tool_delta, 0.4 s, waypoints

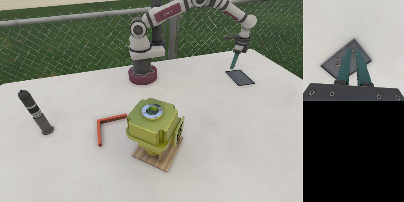R 453 511 880, -3 100 4, 57 -1 82, 12. Camera 561, -2 65 76, 100 4 0

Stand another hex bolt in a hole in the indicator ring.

R500500508499496549500
